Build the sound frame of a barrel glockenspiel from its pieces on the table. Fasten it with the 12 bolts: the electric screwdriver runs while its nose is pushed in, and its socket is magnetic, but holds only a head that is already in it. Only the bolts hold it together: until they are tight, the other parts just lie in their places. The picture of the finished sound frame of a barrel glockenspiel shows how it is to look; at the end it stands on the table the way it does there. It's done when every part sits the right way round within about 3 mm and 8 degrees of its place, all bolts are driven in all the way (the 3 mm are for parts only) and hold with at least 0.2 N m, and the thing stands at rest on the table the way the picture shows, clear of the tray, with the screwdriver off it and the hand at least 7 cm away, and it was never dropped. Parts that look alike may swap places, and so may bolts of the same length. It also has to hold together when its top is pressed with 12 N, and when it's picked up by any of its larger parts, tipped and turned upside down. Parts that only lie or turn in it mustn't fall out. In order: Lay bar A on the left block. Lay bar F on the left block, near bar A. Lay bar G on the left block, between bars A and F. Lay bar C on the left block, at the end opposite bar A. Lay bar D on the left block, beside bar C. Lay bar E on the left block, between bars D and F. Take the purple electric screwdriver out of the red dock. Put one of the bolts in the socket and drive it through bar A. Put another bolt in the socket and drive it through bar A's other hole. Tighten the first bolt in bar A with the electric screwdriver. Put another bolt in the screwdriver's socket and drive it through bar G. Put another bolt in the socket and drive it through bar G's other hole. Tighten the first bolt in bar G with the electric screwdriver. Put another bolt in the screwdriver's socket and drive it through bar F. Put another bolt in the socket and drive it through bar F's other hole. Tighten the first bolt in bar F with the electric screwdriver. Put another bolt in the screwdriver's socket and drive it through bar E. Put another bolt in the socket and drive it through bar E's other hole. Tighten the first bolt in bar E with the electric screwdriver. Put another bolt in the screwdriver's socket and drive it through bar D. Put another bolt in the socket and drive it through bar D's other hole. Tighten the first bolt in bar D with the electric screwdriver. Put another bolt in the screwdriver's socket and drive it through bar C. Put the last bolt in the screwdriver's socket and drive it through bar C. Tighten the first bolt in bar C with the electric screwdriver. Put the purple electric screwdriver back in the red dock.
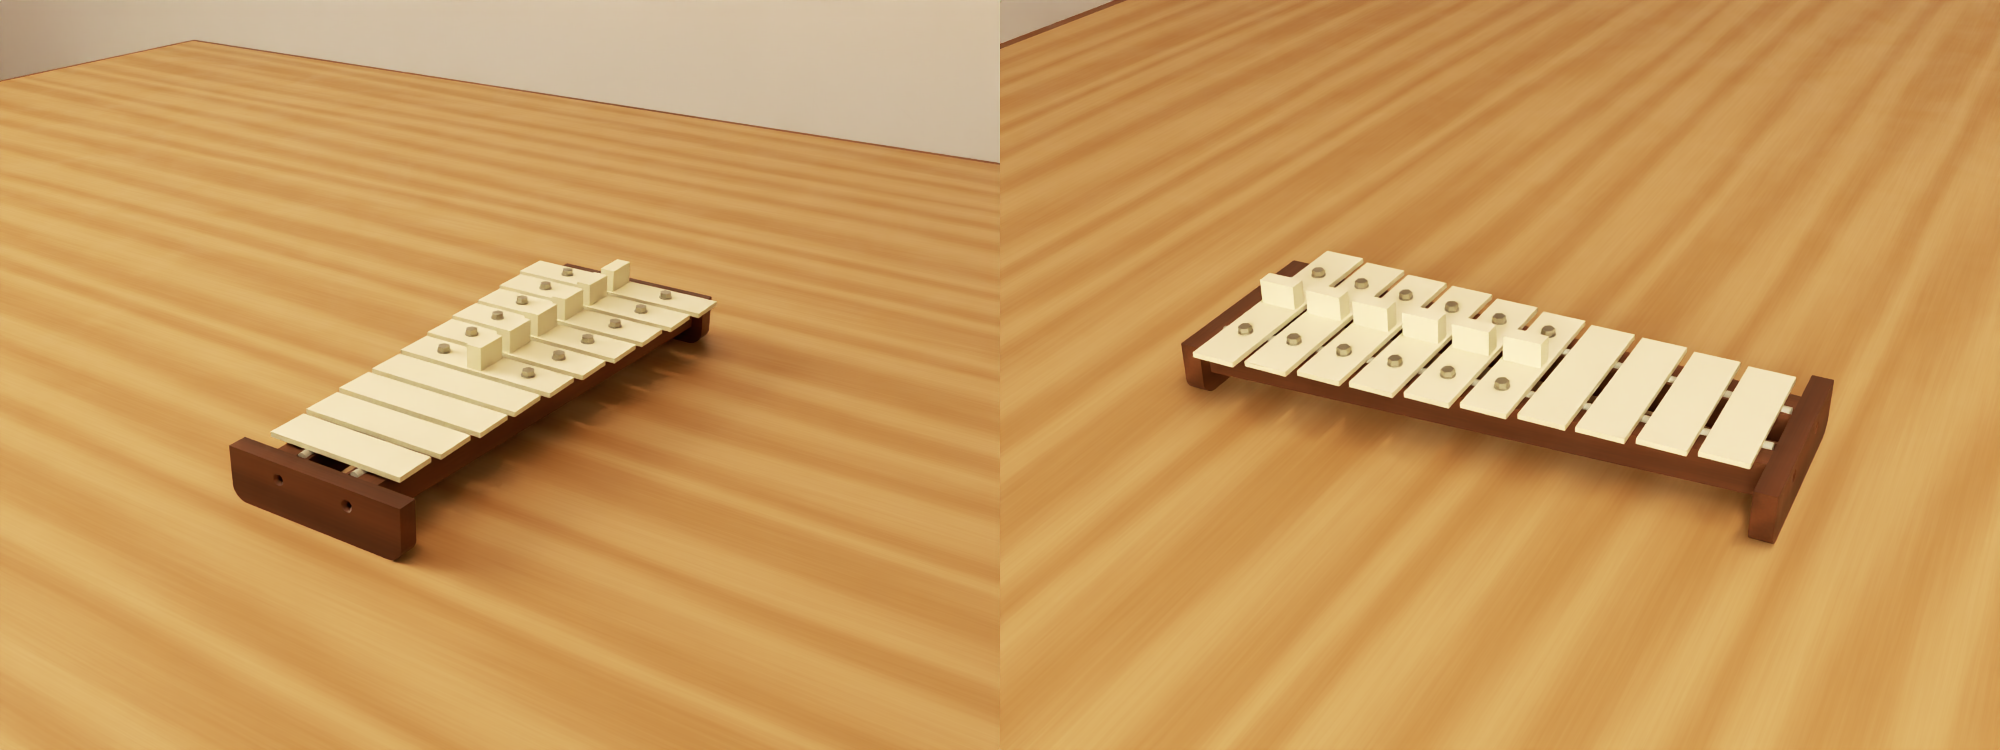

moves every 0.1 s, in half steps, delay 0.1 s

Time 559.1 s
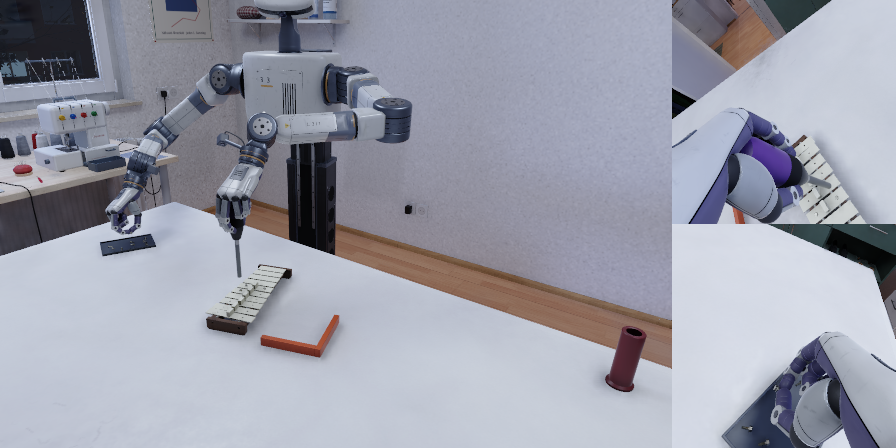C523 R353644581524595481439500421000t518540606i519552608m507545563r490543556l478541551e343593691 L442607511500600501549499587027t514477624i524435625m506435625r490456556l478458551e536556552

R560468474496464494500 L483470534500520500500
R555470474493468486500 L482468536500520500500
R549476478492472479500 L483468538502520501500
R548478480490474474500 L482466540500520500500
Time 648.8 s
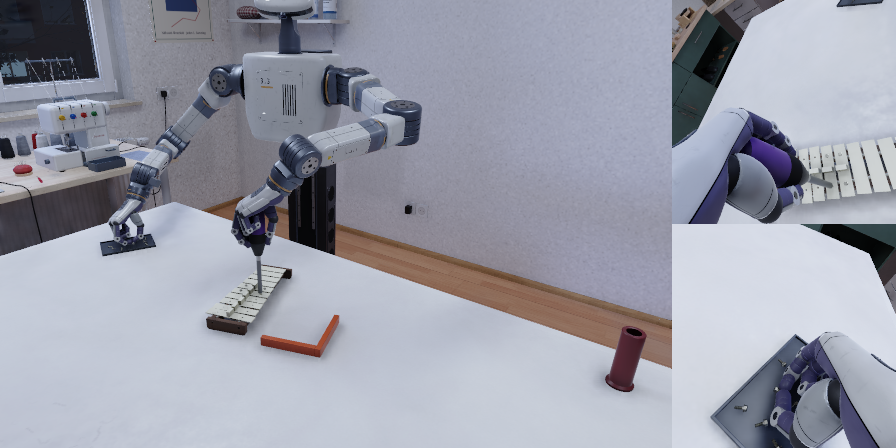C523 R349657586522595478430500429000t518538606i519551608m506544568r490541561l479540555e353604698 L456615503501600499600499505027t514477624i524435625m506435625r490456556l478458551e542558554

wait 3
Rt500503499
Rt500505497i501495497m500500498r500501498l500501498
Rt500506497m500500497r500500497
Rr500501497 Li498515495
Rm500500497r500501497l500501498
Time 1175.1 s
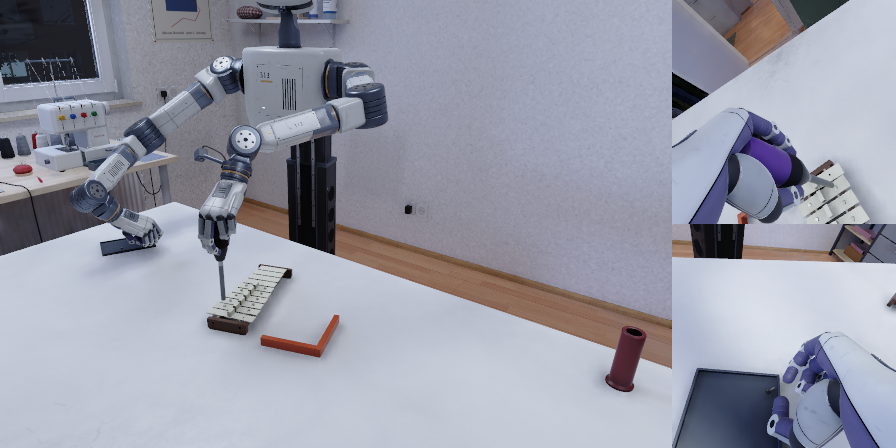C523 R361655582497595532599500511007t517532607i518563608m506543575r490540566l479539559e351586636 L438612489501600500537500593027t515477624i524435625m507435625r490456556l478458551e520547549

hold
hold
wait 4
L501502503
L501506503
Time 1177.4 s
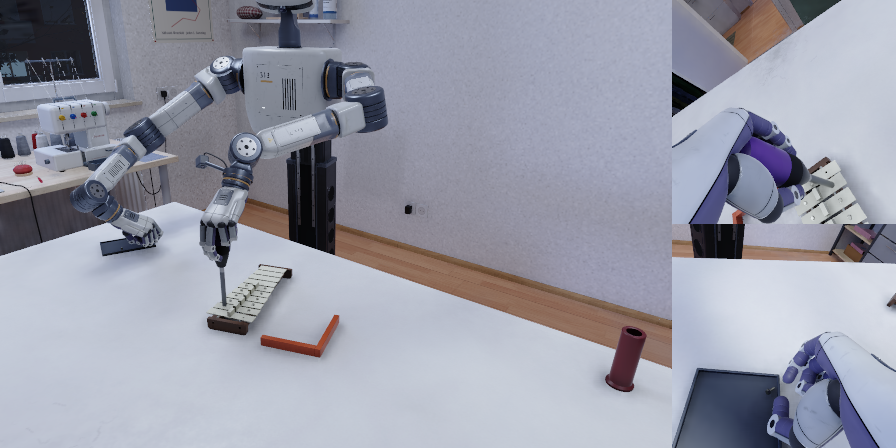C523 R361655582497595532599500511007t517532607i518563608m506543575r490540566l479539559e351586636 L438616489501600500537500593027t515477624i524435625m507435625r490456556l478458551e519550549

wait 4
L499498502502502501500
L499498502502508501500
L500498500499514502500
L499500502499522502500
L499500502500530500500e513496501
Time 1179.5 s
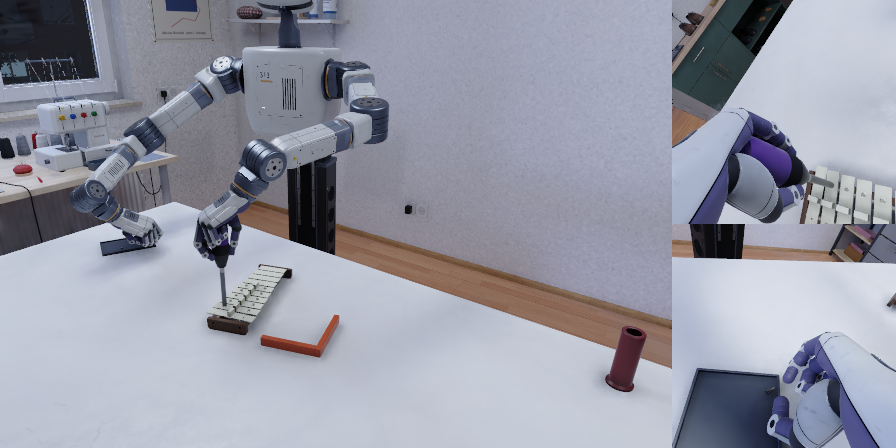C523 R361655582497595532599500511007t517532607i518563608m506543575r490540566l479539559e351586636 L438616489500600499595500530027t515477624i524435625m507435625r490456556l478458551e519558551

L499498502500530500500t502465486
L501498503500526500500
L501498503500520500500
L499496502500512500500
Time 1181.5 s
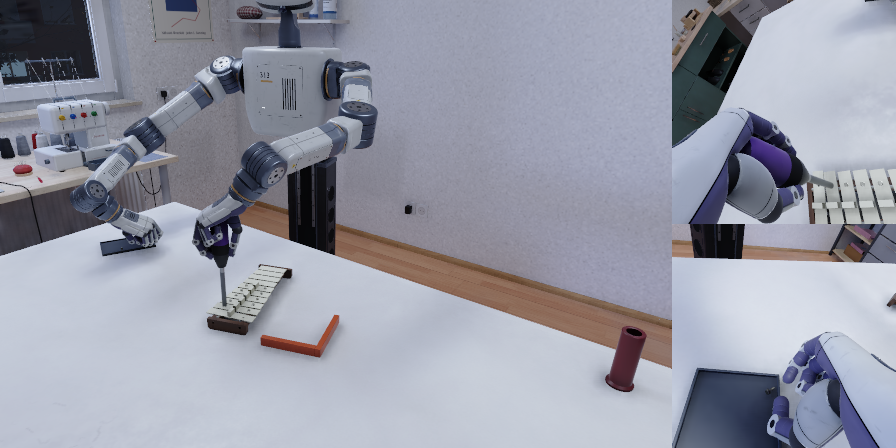C523 R361655582497595532599500511007t517532607i518563608m506543575r490540566l479539559e351586636 L438616490499600498600501505027t515477624i524435625m507435625r490456556l478458551e513559551

hold
hold
Lt503465486
hold
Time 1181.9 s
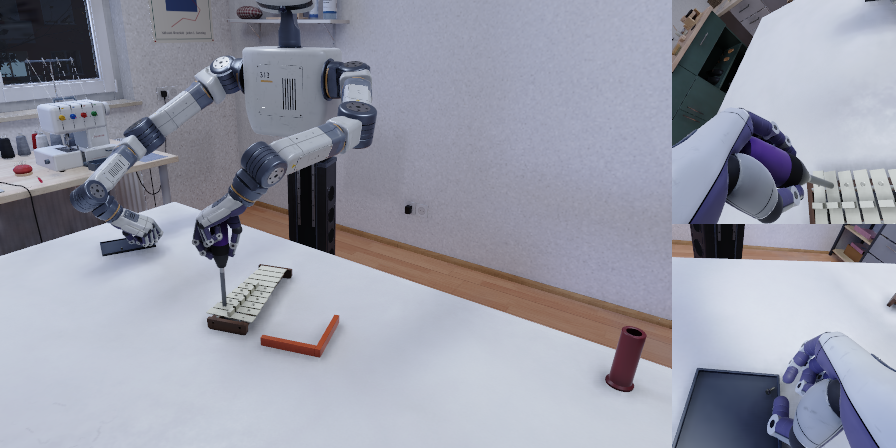C523 R361655582497595532599500511007t517532607i518563608m506543575r490540566l479539559e351586636 L438616489499600499600501505027t515477624i524435625m507435625r490456556l478458551e513559551

hold
hold
L499500502
L500502500
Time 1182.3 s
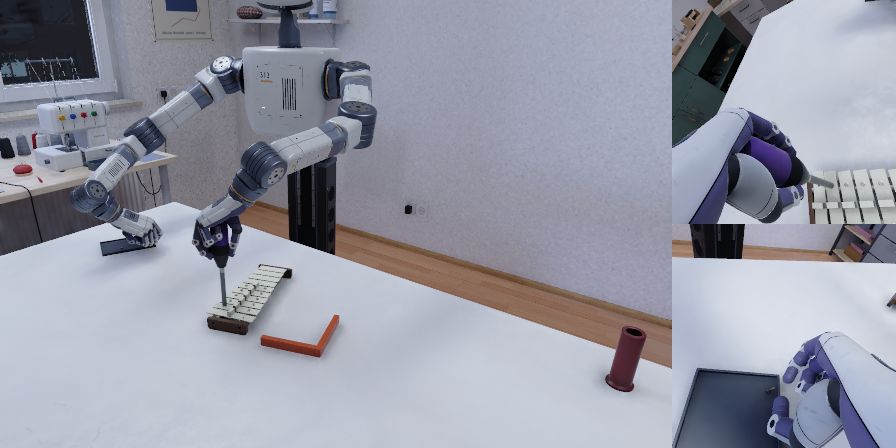C523 R361655582497595532599500511007t517532607i518563608m506543575r490540566l479539559e351586636 L438616489499600499600501505027t515477624i524435625m507435625r490456556l478458551e513559551

L500504500
L502506501
L502508501e503498499
R500500500 L502510501
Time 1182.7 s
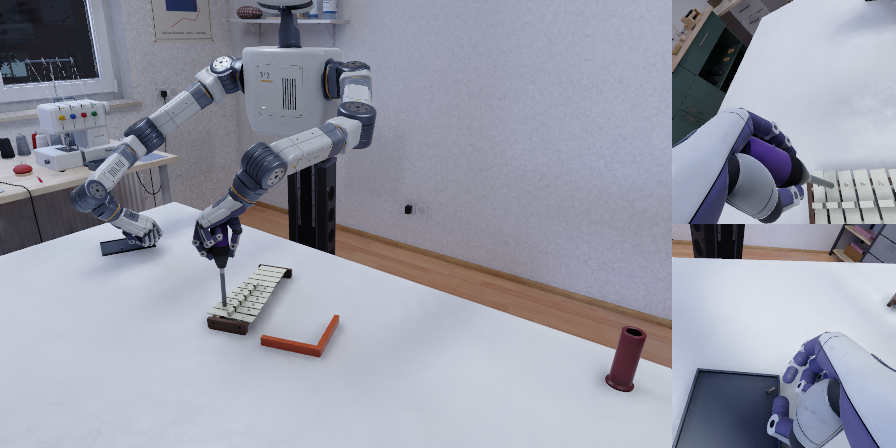C523 R361654582497595532599500511007t517532607i518563608m506543575r490540566l479539559e351586636 L438617489499600499600501505027t515477624i524435625m507435625r490456556l478458551e513559551

hold
L500510500
hold
Lm499513494
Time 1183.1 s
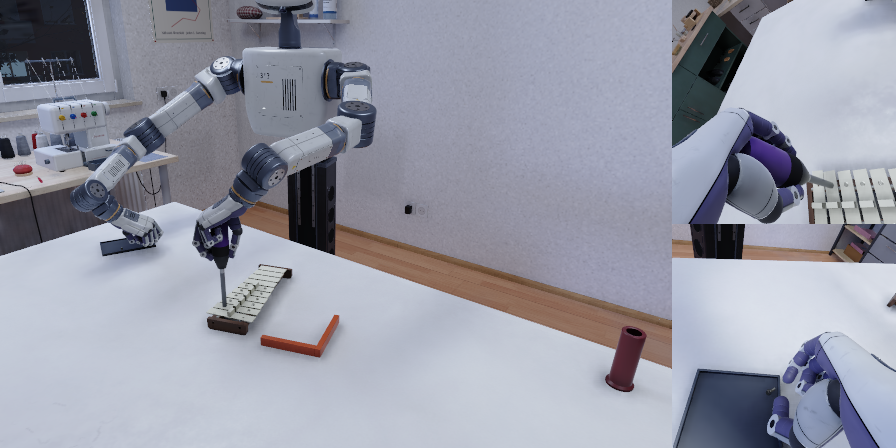C523 R361654583497595532599500511007t517532607i518563608m506543575r490540566l479539559e351586636 L438617489499600498600501505027t515477624i524435625m507435625r490456556l478458551e513559551

L502510501
hold
Lt503465487
hold
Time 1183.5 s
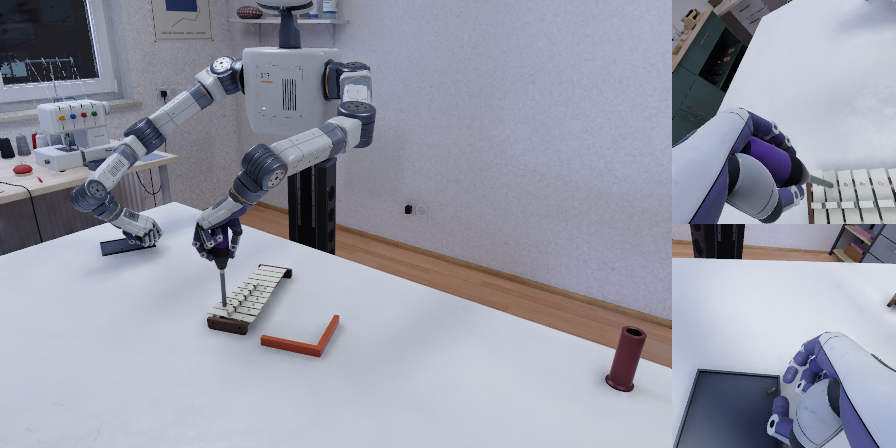C523 R361654583497595532599500511007t517532607i518563608m506543575r490540566l479539559e351586636 L438617489499600498600501505027t515477624i524435625m506436625r490456556l478458551e513559551

hold
hold
Lm500512495
Lt497465486
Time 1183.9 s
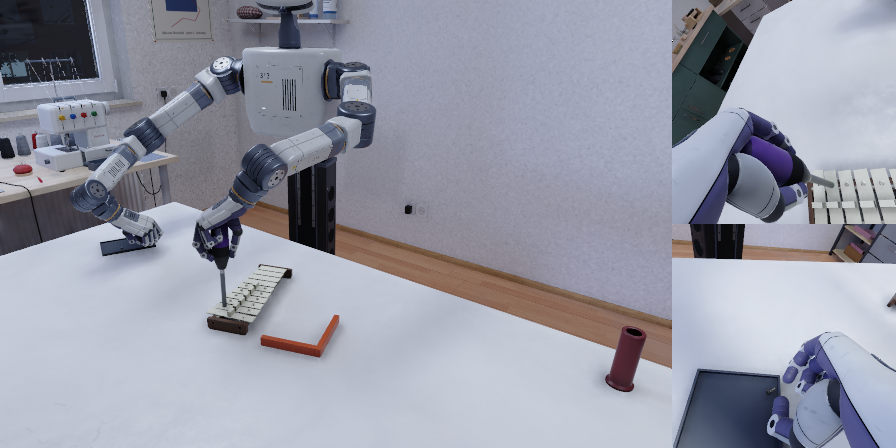C523 R361654582497595532599500511007t517532607i518563608m506543575r490540566l479539559e351586636 L438617489499600498600501506027t520478624i523435625m505437625r490457556l478458551e513559551

hold
L502510501
Lt500465487
hold
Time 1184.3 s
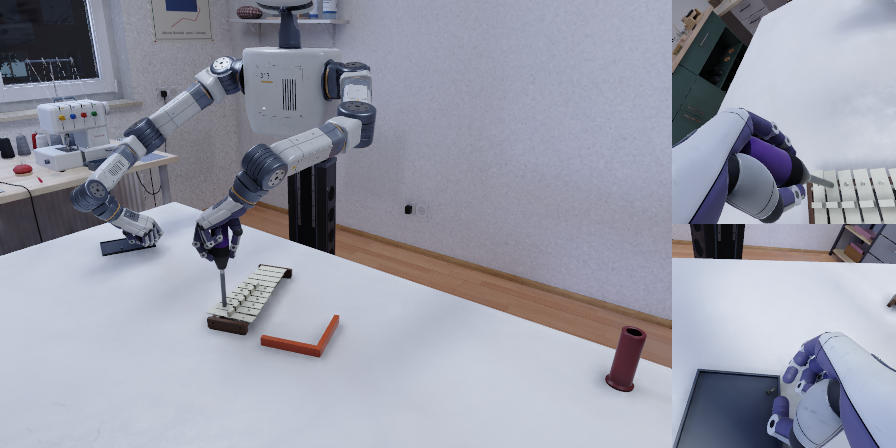C523 R361654583497595532599500511007t517532607i518563608m506543575r490540566l479539559e351586636 L438617489499600498600501505027t517478624i524435625m506436625r490456556l478458551e513559551

hold
Lt500465487
hold
hold
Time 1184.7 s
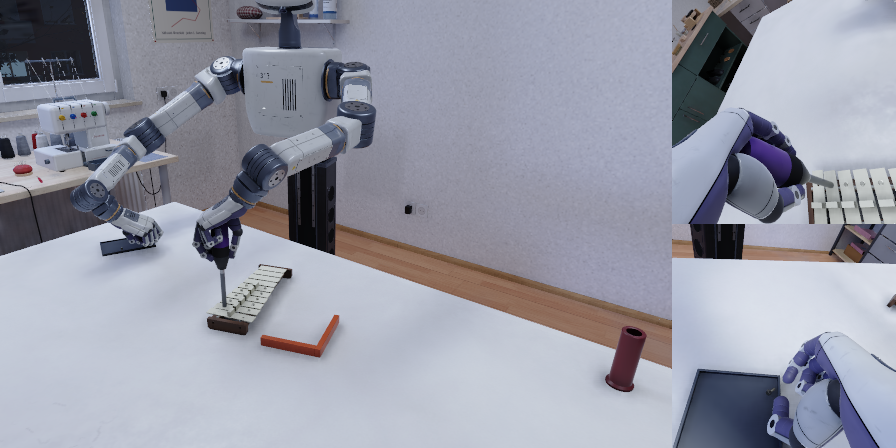C523 R361654583497595532599500511007t517532607i518563608m506543575r490540566l479539559e351586636 L438617489499600498600501505027t516478624i524435625m506436625r490456556l478458551e513559551

Lt500465487
hold
hold
Lt500465487
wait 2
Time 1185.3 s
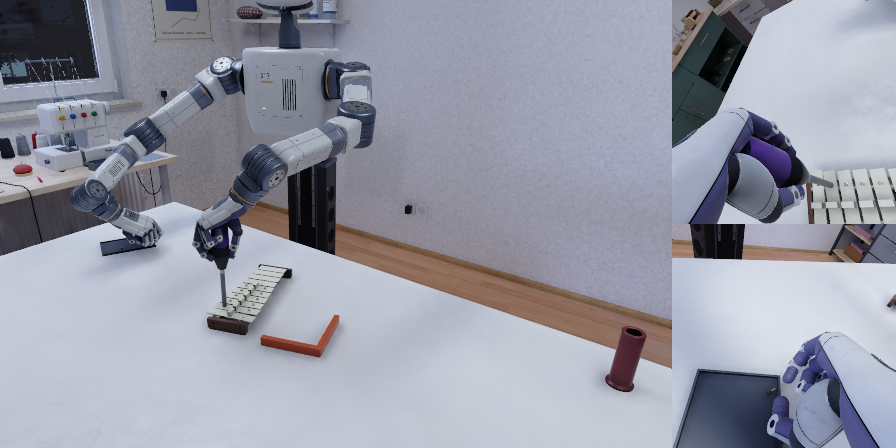C523 R361654583497595532599500511007t517532607i518563608m506543575r490540566l479539559e351586636 L438617489499600498600501505027t515478624i524435625m506436625r490456556l478458551e513559551

hold
Lt500465487
L503506499500496500500
L503502499500492500500
L503500499500490500500
L501500498t500465487
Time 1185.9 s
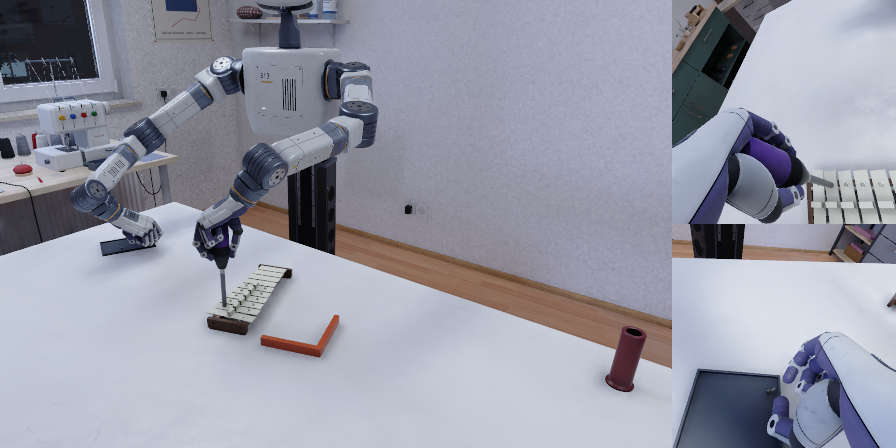C523 R361654583497595532599500511007t517532607i518563608m506543575r490540566l479539559e351586636 L438617489499600498599501510027t515478624i524435625m506436625r490456556l478458551e515559551

L501500498500506500500
L500498500500512500500
L500498500500500500500
L500498500500490500500
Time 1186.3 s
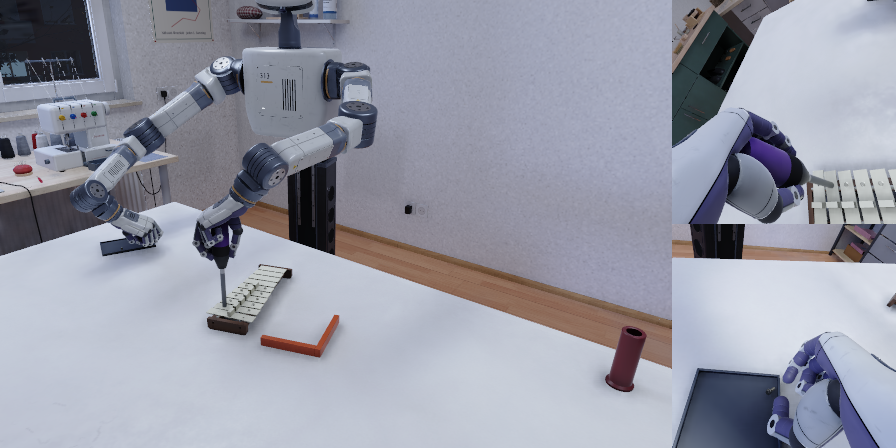C523 R361655582497595532599500511007t517532607i518563608m506543575r490540566l479539559e351586636 L438617489499600499600501507027t515478624i524435625m506436625r490456556l478458551e514559551

L502496501500502500500
L500496500498514499500
L498494499498502499500m500513495
L500494500498488499500
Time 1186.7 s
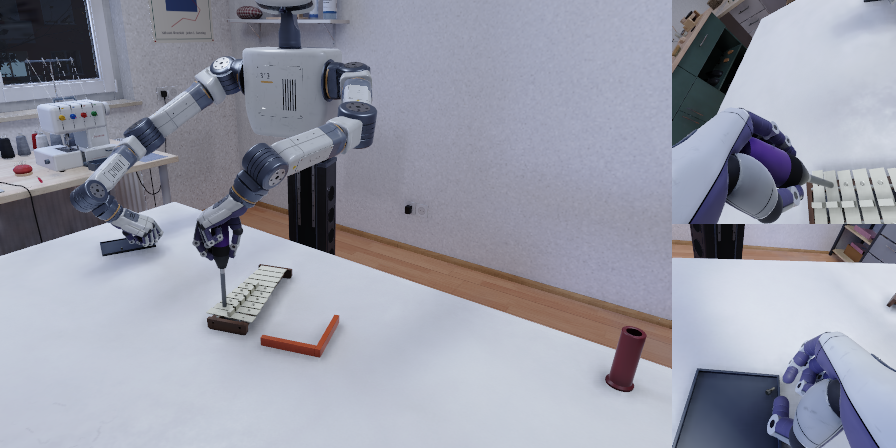C523 R361655582497595532599500511007t517532607i518563608m506543575r490540566l479539559e351586636 L438617489499600499600501506027t514478624i524435625m506435625r490456556l478458551e514559551

L502494501498498499500
L502492501500512500500
L500492500500502500500
L497494501500490500500
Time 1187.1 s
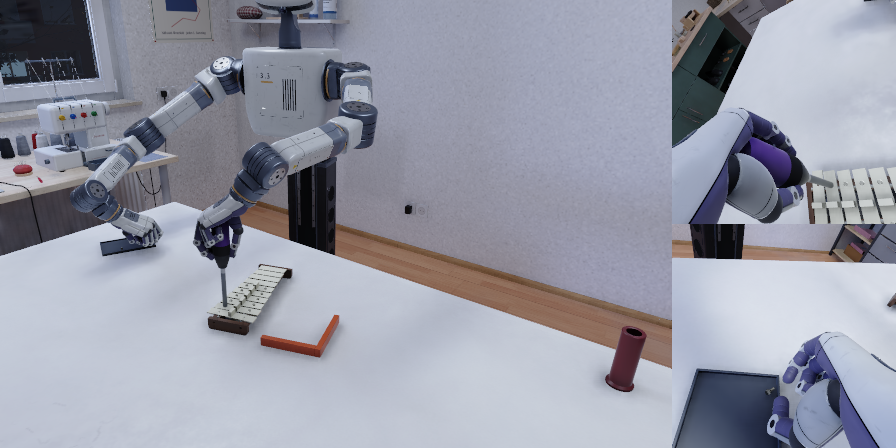C523 R361655582497595532599500511007t517532607i518563608m506543575r490540566l479539559e351586636 L438616489499600499600501506027t514478624i524435625m506435625r490456556l478458551e514559551

L499492502500496500500
L501492503498506499500
hold
L499500502500502500500
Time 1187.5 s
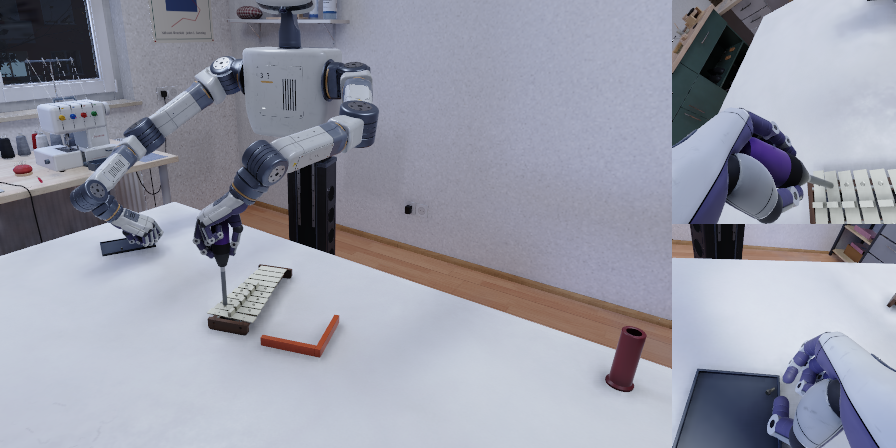C523 R361654582497595532599500511007t517532607i518563608m506543575r490540566l479539559e351586636 L438615489500600498600500506027t514478624i524436625m506435625r490456556l478458551e514559551

hold
L500498500t502465487
hold
hold
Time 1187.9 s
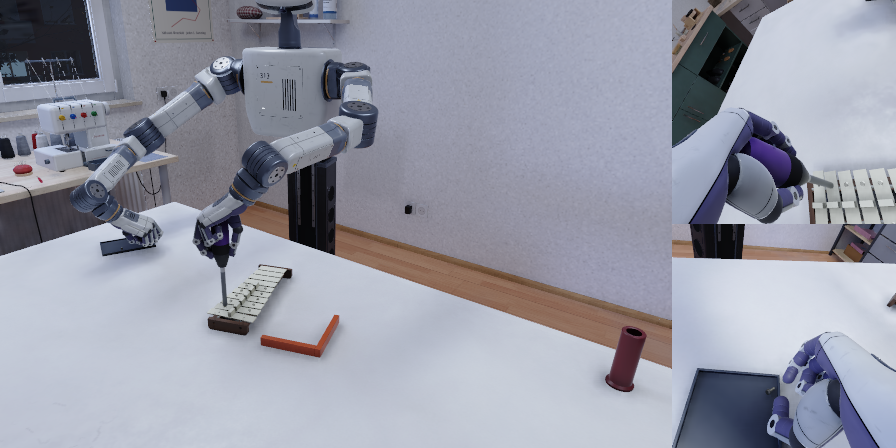C523 R361654582497595532599500511007t517532607i518563608m506543575r490540566l479539559e351586636 L438616489500600498600501505027t514478624i524436625m506435625r490456556l478458551e514559551

hold
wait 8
Lt503465487
hold
hold
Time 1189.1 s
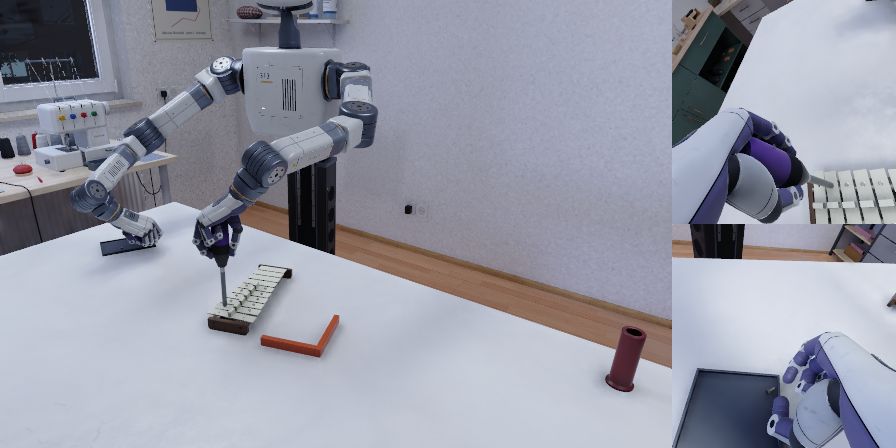C523 R361654582497595532599500511007t517532607i518563608m506543575r490540566l479539559e351586636 L438616489500600498600501505027t514478624i524435625m506435625r490456556l478458551e514559551

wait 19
Lt503465487
hold
hold
hold
hold
hold
L500494500500498500500
L502490501500492500500
L504486500500484500500e523486497
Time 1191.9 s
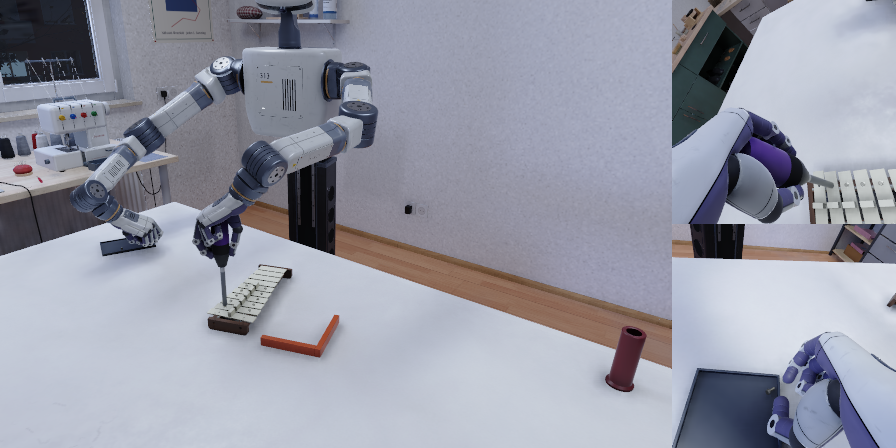C523 R361655582497595532599500511007t517532607i518563608m506543575r490540566l479539559e351586636 L438615489500600498600501507027t515478624i524435625m506435625r490456556l478458551e515559551

L507484499500476500500
L510484498500472500500
L512486497500468500500
L514486493500466500500
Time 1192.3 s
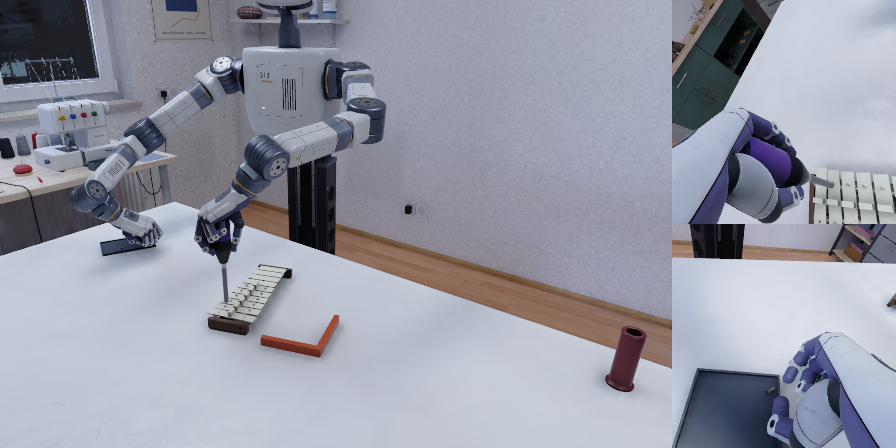C523 R361654582497595532599500511007t517532607i518563608m506543575r490540566l479539559e351586636 L440613489500600498597500525027t515478624i524435625m506435625r490456556l478458551e522555550

L518488493500464500500e531474498
L518488493500464500500t503465486
L518490493500464500500
L518494495500464500500
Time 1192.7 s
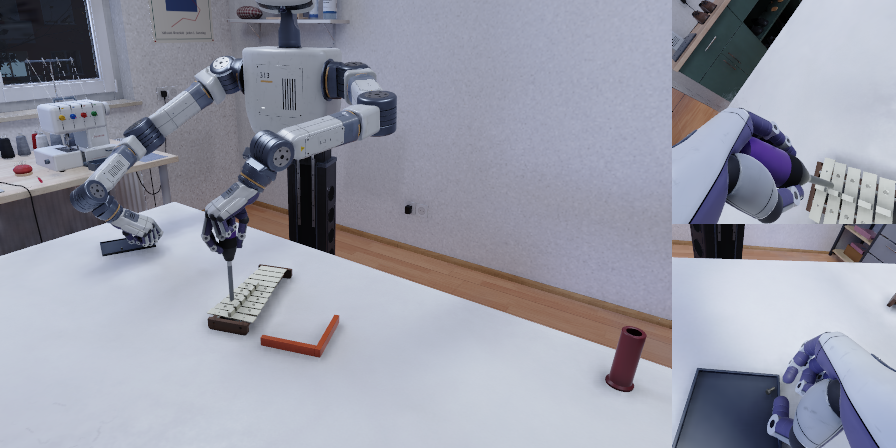C523 R361654582497595532599500511007t517532607i518563608m506543575r490540566l479539559e351586636 L444611487501600499587500549027t515478624i524435625m506435625r490456556l478458551e528551550

L518496495500464500500
L518496493500466500500
L518498493500466500500
L518500495501464498500e504482500
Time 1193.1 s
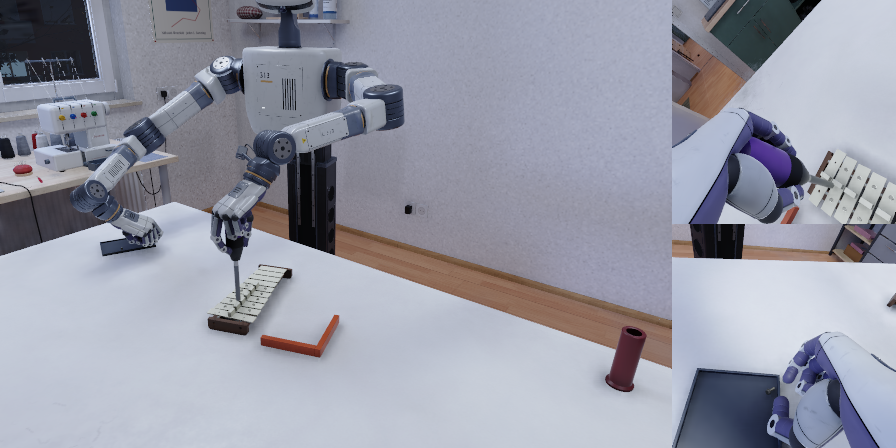C523 R361654582497595532599500511007t517532607i518563608m506543575r490540566l479539559e351586636 L448611486501600499571500570027t515477624i524435625m506435625r490456556l478458551e531548550

Re496494498 L518498495501464498500
L515498496500466500500
L511500496500470500500
L510504498502476501500
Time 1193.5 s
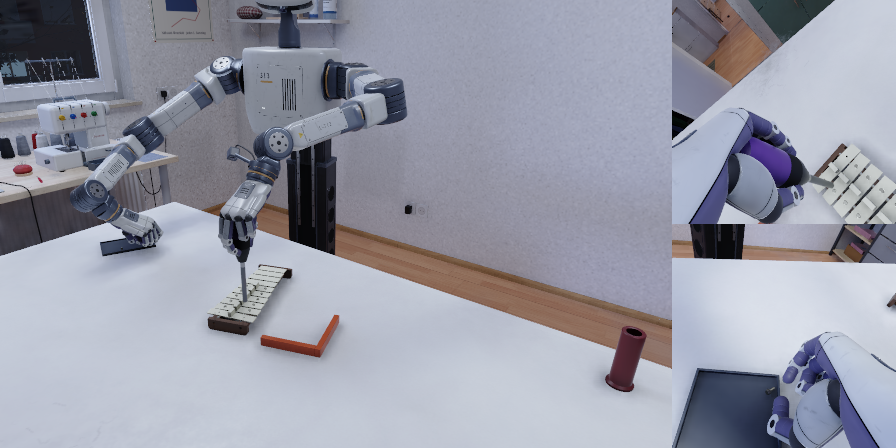C523 R361654582497595532599500511007t517532607i518563608m506543575r490540566l479539559e351585636 L451611485501600499551500586027t515477624i524435625m506435625r490456556l478458551e531545550

L504502500502482501500
L504502500500486500500t504465486
L500500500500492500500
L499498502501494498500i497517494
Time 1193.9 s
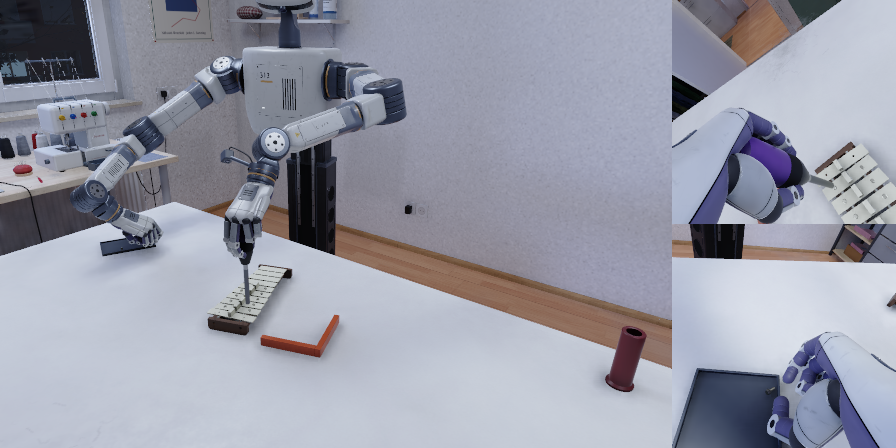C523 R361655582497595532599500511007t517532607i518563608m506543575r490540566l479539559e351585636 L452612484501600500539500592027t515477624i524435625m506435625r490456556l478458551e530545550

hold
hold
hold
hold
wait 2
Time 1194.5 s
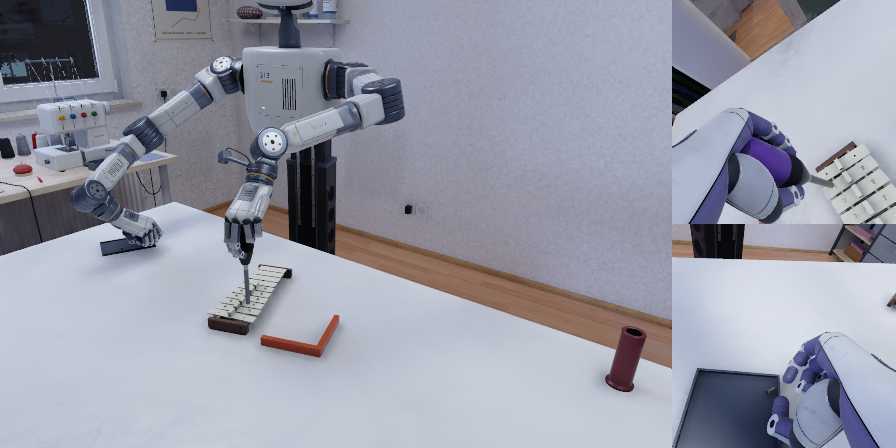C523 R361654582497595532599500511007t517532607i518563608m506543575r490540566l479539559e351585636 L452612484502600500538499593027t515477624i524435625m506435625r490456556l478458551e530545550

hold
hold
L502498501
hold
hold
Lt503465486
hold
hold
hold
hold
hold
hold
hold
Lt502465487
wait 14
L500498500
L500502500
L501506503
L501508503
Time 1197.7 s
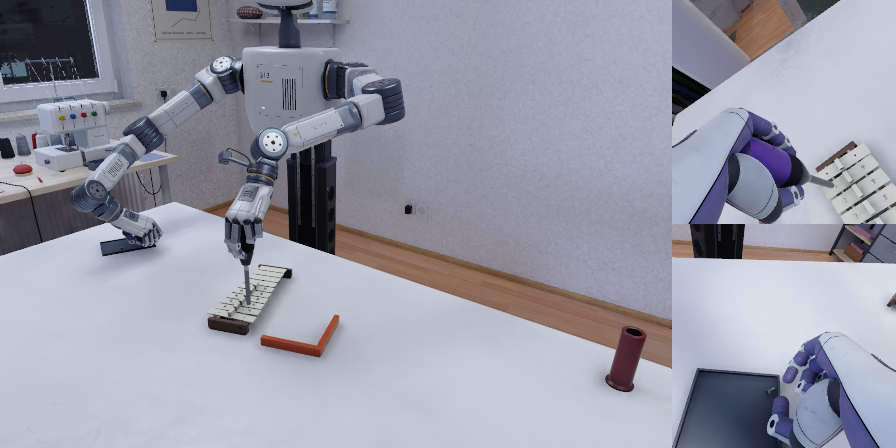C523 R361654582497595532599500511007t517532607i518563608m506543575r490540566l479539559e351585636 L452613484502600500538499593027t515477624i524435625m506435625r490456556l478458551e530546550

L502508501
L502508501i497516494
L502508501
L502506501
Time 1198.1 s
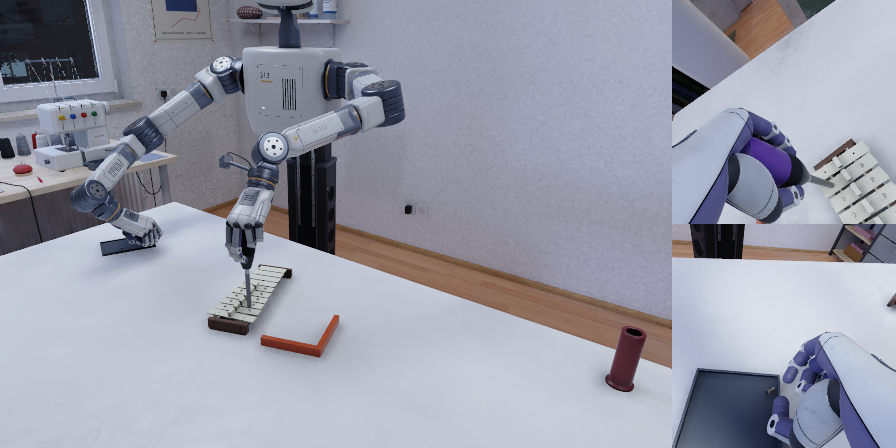C523 R361654582497595532599500511007t517532607i518563608m506543575r490540566l479539559e351585636 L453615484502600500538499593027t515477624i524435625m506435625r490456556l478458551e530547550

L500504500
hold
hold
hold
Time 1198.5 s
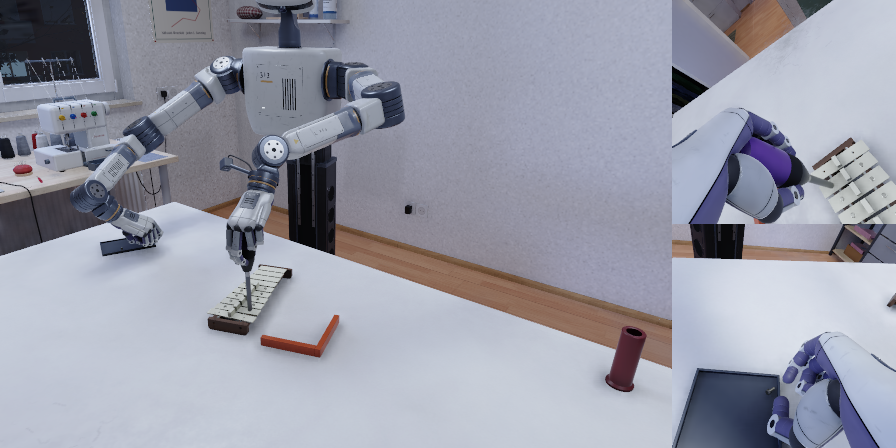C523 R361654582497595532599500511007t517532607i518563608m506543575r490540566l479539559e351585636 L453616484502600500538499593027t515477624i523435625m506435625r490456556l478458551e529547550

hold
hold
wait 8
L497500501500506500500
L497500503499514502500
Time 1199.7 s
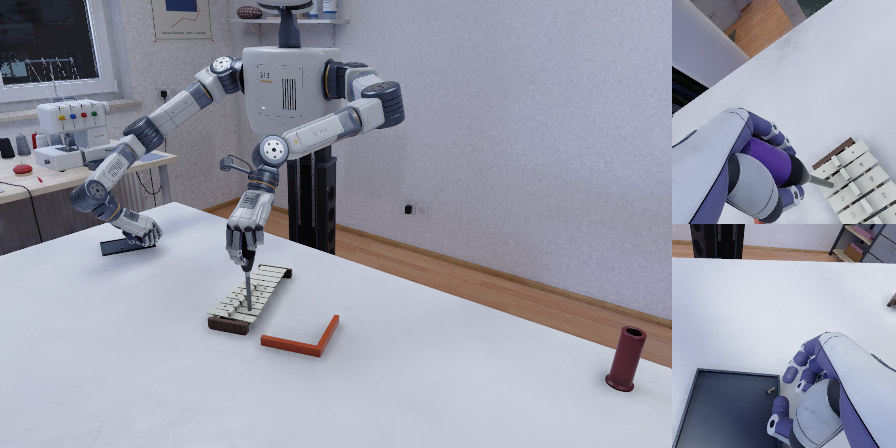C523 R361654582497595532599500511007t517532607i518563608m506543575r490540566l479539559e351585636 L453616484502600500538499592027t515477624i523435625m506435625r490456556l478458551e530547550

L497500503499522502500t502465487i498516495
L497498501500528500500
L498498499500534500500
L498498499500536500500
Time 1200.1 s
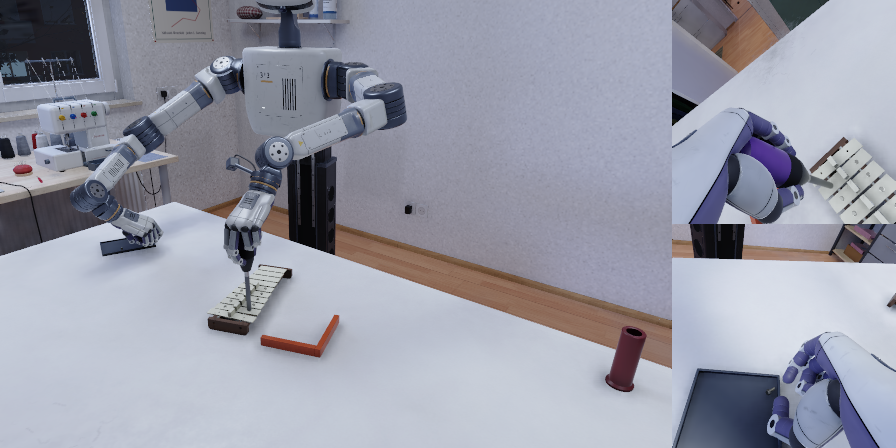C523 R361654582497595532599500511007t517532607i518563608m506543575r490540566l479539559e351585636 L452616485502600500554499584027t515477624i524435625m506435625r490456556l478458551e531548551

L499500502500536500500
L499500502499538502500e504508502
L501500503501538503500
L500500500500538500500
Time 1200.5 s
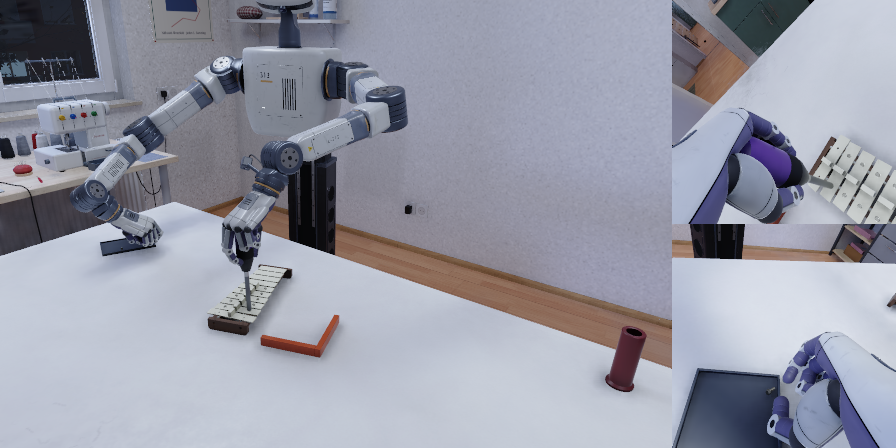C523 R361654582497595532599500511007t517532607i518563608m506543575r490540566l479539559e351584635 L452616485502600499575499566027t515477624i524435625m506435625r490456556l478458551e532550551

L499500502500538500500
L499500502500538500500
L500500500500536500500
L499498502500538500500
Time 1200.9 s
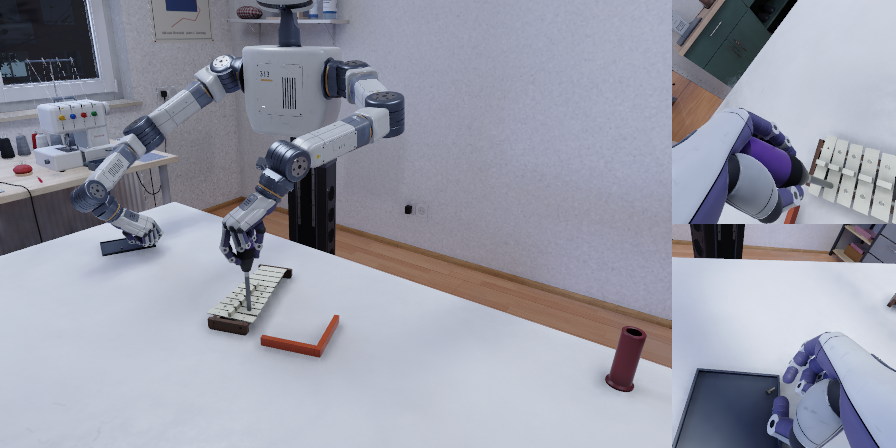C523 R361655582497595532599500511007t517532607i518563608m506543575r490540566l479539559e351584635 L452616485501600499590499543027t515477624i524435625m506435625r490456556l478458551e529555551

L499496502499536502500i497516494
L499496502499534502500
L499496502500530500500
L500496500500526500500
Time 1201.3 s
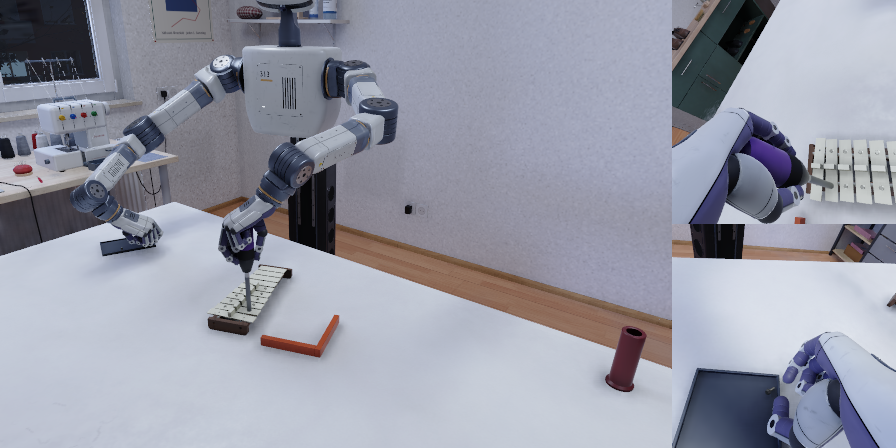C523 R361654582497595532599500511007t517532607i518563608m506543575r490540566l479539559e351584635 L452617485500600499598500518027t515478624i523435625m506435625r490456556l478458551e524557551

L500496500500518500500
L499496502500512500500
hold
L500496500500502500500
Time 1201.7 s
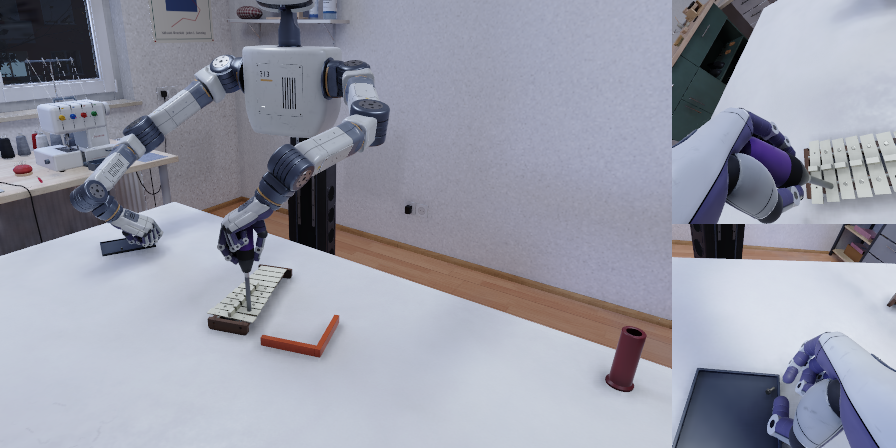C523 R361654582497595532599500511007t517532607i518563608m506543575r490540566l479539559e351584635 L452617485501600499600500506027t515478624i523435625m506435625r490456556l478458551e520558551

hold
hold
hold
Li498516495
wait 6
L499498502
hold
hold
hold
